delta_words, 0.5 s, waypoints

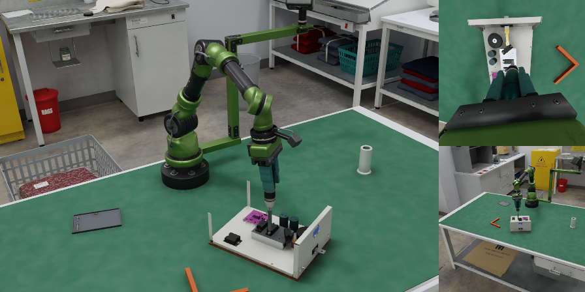R 107 687 1115, 13 99 -6, -45 0 -89, 30. Camera 905, -2 46 89, 100 4 0

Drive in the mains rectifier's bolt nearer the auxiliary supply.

R left 2 near 2 close 30
